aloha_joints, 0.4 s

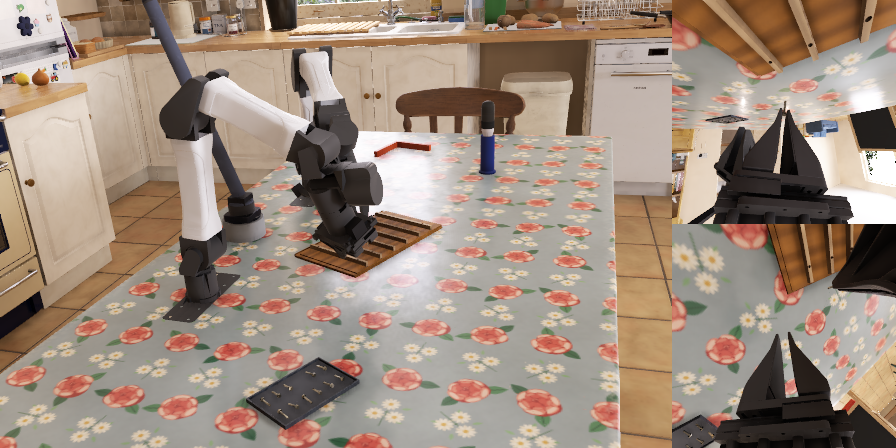R joints -3 3 113 56 67 28, 338 -226 850, 15 39 -91, 45 79 42, 12. L joints 59 26 90 23 97 -8, 347 -119 839, 45 -49 -75, 85 49 18, 6. Camera 767 -1321 1389, -34 86 -38, 94 34 -7
[1.023, 0.447, 1.574, 0.403, 1.695, -0.138, 0.08, -0.047, 0.052, 1.973, 0.971, 1.162, 0.490, 0.16]

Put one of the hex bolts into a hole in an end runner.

[0.983, 0.500, 1.448, 0.644, 1.588, -0.030, 0.04, 0.008, -0.159, 2.188, 0.812, 1.381, 0.484, 0.16]
